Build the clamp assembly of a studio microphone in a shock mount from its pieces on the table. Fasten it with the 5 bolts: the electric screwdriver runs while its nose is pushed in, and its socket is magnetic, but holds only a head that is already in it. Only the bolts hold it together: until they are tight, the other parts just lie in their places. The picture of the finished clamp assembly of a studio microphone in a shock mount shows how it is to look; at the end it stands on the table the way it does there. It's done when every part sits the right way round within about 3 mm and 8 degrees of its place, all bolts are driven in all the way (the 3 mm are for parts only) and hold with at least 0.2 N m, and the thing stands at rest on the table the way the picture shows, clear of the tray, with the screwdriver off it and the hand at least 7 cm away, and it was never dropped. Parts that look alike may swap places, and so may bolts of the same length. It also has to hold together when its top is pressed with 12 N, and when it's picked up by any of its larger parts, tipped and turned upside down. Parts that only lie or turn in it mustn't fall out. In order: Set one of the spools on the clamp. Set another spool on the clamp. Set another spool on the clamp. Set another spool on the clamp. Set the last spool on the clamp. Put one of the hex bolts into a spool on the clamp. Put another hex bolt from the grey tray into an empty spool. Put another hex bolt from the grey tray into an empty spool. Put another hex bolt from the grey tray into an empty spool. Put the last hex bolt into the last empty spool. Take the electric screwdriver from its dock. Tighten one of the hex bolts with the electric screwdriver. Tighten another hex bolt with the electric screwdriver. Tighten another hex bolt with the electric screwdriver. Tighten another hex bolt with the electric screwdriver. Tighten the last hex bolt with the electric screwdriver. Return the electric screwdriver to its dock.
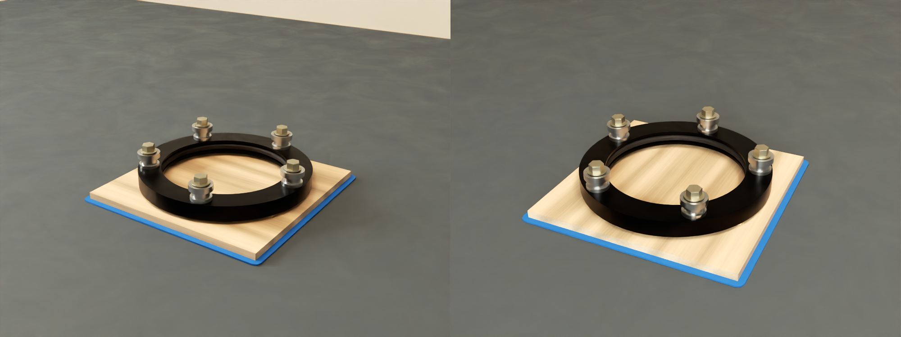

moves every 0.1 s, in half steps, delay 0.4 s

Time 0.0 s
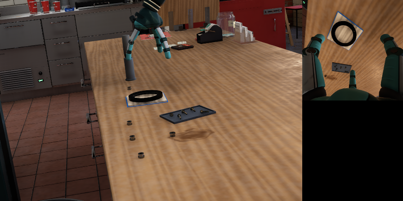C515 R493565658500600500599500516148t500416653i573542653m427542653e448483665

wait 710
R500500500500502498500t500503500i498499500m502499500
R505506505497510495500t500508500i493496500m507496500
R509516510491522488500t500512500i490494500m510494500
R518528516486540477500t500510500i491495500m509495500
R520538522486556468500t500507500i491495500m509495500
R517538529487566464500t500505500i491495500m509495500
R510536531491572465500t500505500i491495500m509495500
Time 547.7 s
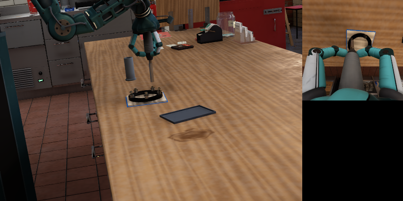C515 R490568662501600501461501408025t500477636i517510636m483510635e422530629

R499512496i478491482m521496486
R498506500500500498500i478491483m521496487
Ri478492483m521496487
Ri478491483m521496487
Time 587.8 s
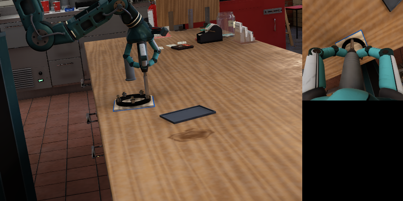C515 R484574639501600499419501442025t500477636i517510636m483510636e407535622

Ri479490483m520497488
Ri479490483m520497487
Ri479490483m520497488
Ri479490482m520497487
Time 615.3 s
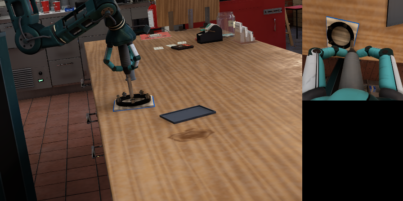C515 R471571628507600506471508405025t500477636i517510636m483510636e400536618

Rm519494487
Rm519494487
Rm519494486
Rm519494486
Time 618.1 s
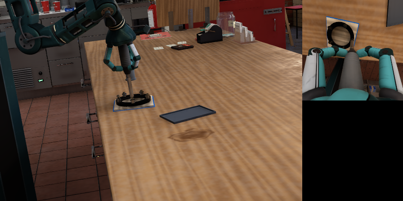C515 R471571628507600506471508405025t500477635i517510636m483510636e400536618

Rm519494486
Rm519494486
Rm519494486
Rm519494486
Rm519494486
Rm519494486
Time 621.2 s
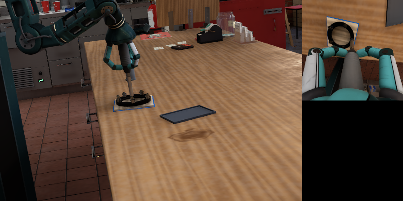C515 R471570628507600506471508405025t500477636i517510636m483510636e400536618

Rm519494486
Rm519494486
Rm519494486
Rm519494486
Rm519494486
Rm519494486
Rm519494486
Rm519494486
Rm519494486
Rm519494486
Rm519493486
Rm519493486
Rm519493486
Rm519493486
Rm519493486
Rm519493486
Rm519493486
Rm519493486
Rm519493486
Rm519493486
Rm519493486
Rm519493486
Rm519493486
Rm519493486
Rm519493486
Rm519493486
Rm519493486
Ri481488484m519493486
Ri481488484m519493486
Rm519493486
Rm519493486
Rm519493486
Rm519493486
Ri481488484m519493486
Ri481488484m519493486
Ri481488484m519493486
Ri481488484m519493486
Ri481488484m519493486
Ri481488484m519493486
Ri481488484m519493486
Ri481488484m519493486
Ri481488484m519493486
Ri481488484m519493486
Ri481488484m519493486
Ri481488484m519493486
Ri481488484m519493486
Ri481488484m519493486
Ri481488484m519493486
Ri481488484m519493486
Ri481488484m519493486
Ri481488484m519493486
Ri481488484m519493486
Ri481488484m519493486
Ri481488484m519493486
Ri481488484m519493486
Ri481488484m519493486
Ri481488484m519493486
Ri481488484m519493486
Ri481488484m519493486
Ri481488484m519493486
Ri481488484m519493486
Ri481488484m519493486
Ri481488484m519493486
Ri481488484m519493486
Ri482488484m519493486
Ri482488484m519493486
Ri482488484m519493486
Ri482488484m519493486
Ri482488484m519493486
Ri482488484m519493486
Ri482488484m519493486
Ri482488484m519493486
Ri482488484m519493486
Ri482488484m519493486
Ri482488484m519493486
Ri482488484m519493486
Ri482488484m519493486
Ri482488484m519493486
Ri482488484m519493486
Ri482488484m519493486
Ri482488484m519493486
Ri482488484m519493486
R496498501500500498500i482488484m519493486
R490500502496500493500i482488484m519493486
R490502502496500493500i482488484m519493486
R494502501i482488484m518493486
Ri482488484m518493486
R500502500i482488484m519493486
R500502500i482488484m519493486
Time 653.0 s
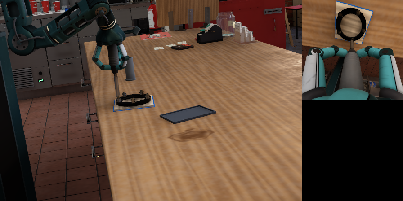C515 R460571636499600508474507404025t500477636i517510636m483510636e394536620

Ri483487484
Ri483487484
Ri484487484
Ri484487484
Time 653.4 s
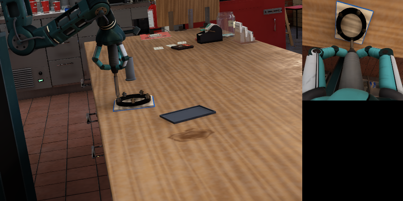C515 R460571636499600508474508404025t500477636i517510636m483510636e394536620

Ri484487484
Ri484487484
Ri484487484
Ri484487484
Ri484487484m517489486
Ri484487484
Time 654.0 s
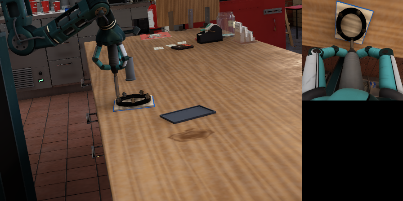C515 R460571636499600508474508404025t500477636i517510636m483510636e394536620

Ri484487484
Ri484487484m517489486
Ri484487484m517489486
Ri484487484m517489486
Ri484487484m517489486
Ri484487484m517489486
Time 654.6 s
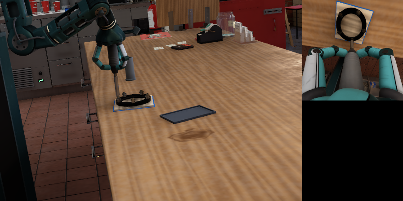C515 R460571636499600508474508404025t500477636i517510636m483510636e394536620

Ri484487484m517489486
Ri484487484m517489486
Ri484487484m517489486
Ri484487484m517489486
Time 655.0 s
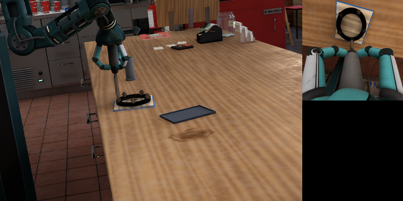C515 R460571636499600508474508404025t500477636i517510636m483510636e394536620

Ri484487484m517489486
Ri484487484m517489486
Ri484487484m517489486
Ri484487485m517489487
Ri484487485m517489487
Ri484487484m517489486
Ri484487484m517489486
Ri484487484m517489486
Ri484487485m517489487
Ri484487485m517489487
Ri484487484m517489486
Ri484487484m517489486
Ri484487485m517489487
Ri484487485m517489487
Ri484487485m517489487
Ri484487484m517489486
Ri484487484m517489486
Ri484487485m517489487
Ri484487485m517489487
Ri484487485m517489487
Ri484487485m517489487
Ri484487485m517489487
Ri484487485m517489487
Ri484487485m517489487
Ri484487485m517489487
Ri484487485m517489487
Ri484487485m517489487
Ri484487485m517489487
Ri484487485m517489487
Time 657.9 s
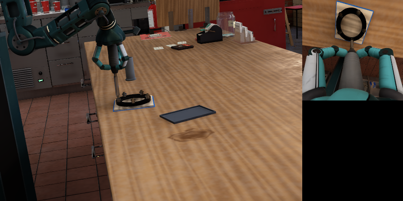C515 R460571636499600508474508404025t500477636i517510636m483510636e394536620

Ri484487485m517489487
Ri484487485m517489487
Ri484487485m517489487
Ri484487485m517489487
Ri484487485m517489487
Ri484487485m517489487
Rt500516489i484487484m517489486
Ri484487484m517489486
Ri484487485m517488487
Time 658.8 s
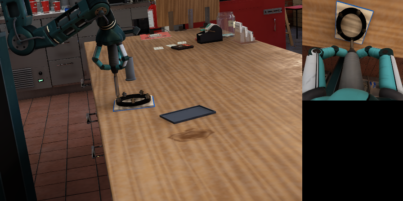C515 R460571636499600508474508404025t500477636i517510636m483510636e394536620

Ri484487485m517488487
Ri484487484m517488486
Ri484486484m517488486
R500494500i484486484m517488486
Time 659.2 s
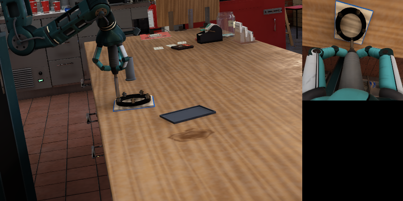C515 R460572636499600507474507404025t500477636i517510636m483510636e393536620

R500490500i484486484m517488486
R500490500i484486484m517488486
R500492498i484486484m517488486
Ri484486484m516488486
Ri484486484m516488486
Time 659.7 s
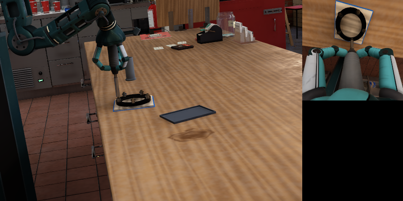C515 R460572636499600507474507404025t500477636i517510636m483510636e393536620

R500498500i484486484m516488486
Ri484486484m516488486
Ri484486484m516488486
Ri484486484m516488486
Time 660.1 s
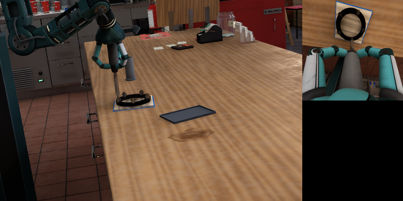C515 R460570636500600507474507404025t500477636i517510636m483510636e394536620

Ri484486484m516488486
Ri484486484m516488486
Ri484486485m516488486
Ri484486485m516488486
Ri484486484m516488486
Ri484486484m516488486
Ri484486484m516488486
Ri484486484m516488486
Ri484486484m516488486
Ri484486485m516488486
Ri484486485m516488486
Ri484486484m516488486
Ri484486484m516488486
Ri484486484m516488486
Ri484486485m516488486
Ri484486485m516488486
Ri484486484m516488486
Ri484486484m516488486
Ri484486484m516488486
Ri484486485m516488486
Ri484486485m516488486
Ri484486484m516488486
Ri484486484m516488486
Ri484486485m516488486
Ri484486485m516488486
Ri484486485m516488486
Ri484486484m516488486
Ri484486484m516488486
Ri484486485m516488486
Ri484486485m516488486
Ri484486485m516488486
R500500502i484486484m516488486
R500502502i484486484m516488486
R499502502i484486485m516488486
R498502500i484486485m516488486
R500504500i484486485m516488486
Ri484486485m516488486
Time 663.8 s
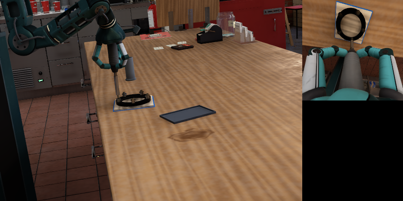C515 R460570636500600507474507404025t500477636i517510636m483510636e394536620

R500502500i484486485m516488486
R500502500i484486485m516488486
R500502500i484486485m516488486
Ri484486485m516488486
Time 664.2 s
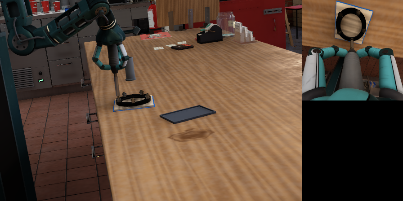C515 R460571636499600507474507404025t500477636i517510636m483510636e393536620

R500500500i484486485m516488486
Ri484486485m516488486
Ri484486485m516488486
Ri484486485m516488486
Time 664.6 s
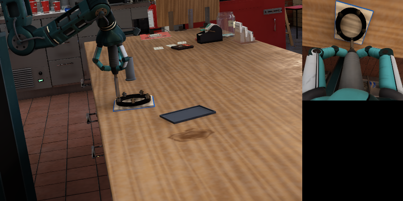C515 R460572636499600507474507404025t500477636i517510636m483510636e393536620

Ri484486485m516488486
Ri484486485m516488486
Ri484486485m516488486
Ri484486485m516488486
Ri484486485m516488486
R499502504496500499500i484486485m516488486
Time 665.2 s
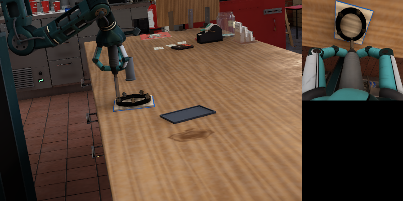C515 R460572636499600507474507404025t500477636i517510636m483510636e393536620

R498504509491500498500i484486485m516488486
R497504511491500496500i484486485m516488486
R497506511491500496500i484486485m516488486
R499508506i484486485m516488486
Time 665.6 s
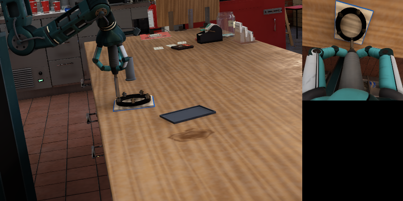C515 R460572636499600507474507404025t500477636i517510636m483510636e393536620

R500510502498500500500i484486485m516488486
R500510500i484487485m516488486
R500510500i484486485m516488486
Ri484487485m516488486
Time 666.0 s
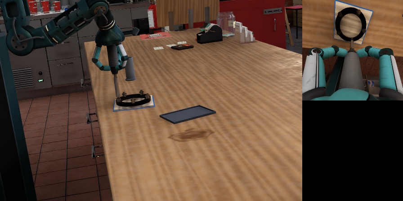C515 R459572638501600502474502403025t500477636i517510636m483510636e392536620

Ri484487485m516488486
R500510500i484486485m516488486
Ri484487485m516488486
Ri484487485m516488486
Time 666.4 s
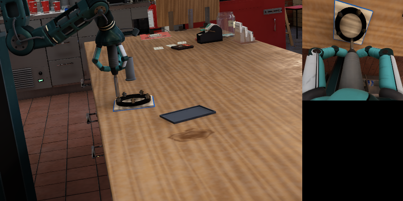C515 R459573638501600500474500403025t500477636i517510636m483510636e392536620

Ri484487485m516488486
Ri484487485m516488486
R500510500i484487485m516488486
Ri484487485m516488486
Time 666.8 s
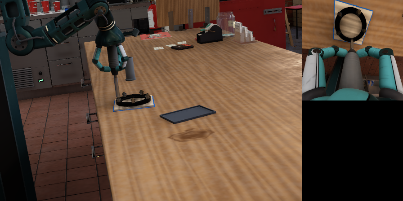C515 R459573638501600500474500403025t500477636i517510636m483510636e392536620

Ri484487485m516488486
Ri484487485m516488486
R500510500i484487485m516488486
Ri484487485m516488486
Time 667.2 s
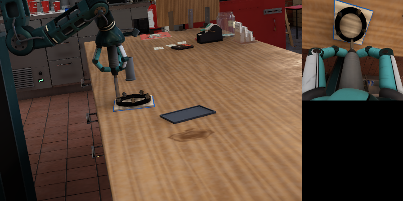C515 R459574638501600500474500403025t500477636i517510636m483510636e392536620

Ri484487485m516488486
Ri484487485m516488486
R500510500i484487485m516488486
Ri484487485m516488486
